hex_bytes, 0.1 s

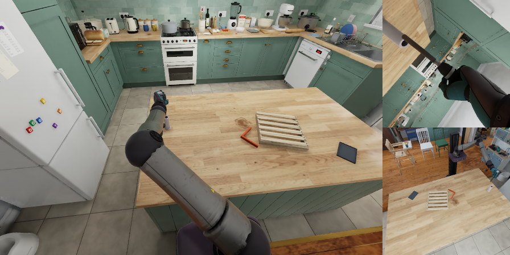R -141 518 781, 54 12 83, -84 14 53, 0, tips 35 64 103, 20 38 67, 5 37 67, -9 33 62, -22 32 59. Base. Camera 809, 0 71 70, 100 0 0

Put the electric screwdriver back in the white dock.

802813823800800800FFF800800800800800800800800800800800800800800800800800800
